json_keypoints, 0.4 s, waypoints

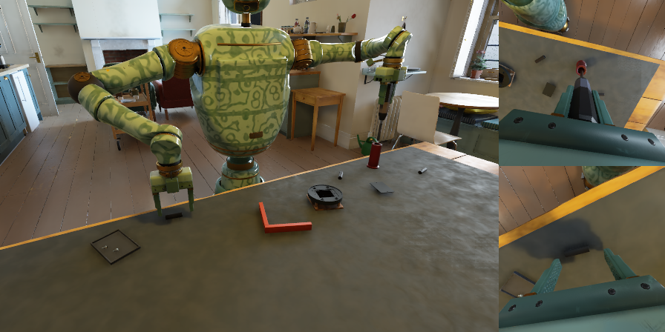R 349 -379 796, 1 -1 -100, 19 98 0, 80. L 362 442 1034, 0 0 -100, 3 100 0, 32. Base. Camera 1074 -507 1252, -81 42 -41, 46 89 -1
{"right": {"points": [347.5, -377.8, 916.0, 339.5, -427.4, 796.1, 358.6, -329.6, 795.8]}, "left": {"points": [362.4, 441.6, 1154.0, 363.1, 467.8, 1034.1, 361.7, 416.0, 1034.0]}, "base": [0.0, 0.0, 0.000]}

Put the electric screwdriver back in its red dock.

{"right": {"points": [347.4, -377.9, 915.9, 339.4, -427.5, 796.1, 358.5, -329.7, 795.8]}, "left": {"points": [362.3, 441.1, 1138.5, 362.9, 451.2, 1018.5, 362.3, 431.2, 1018.5]}}
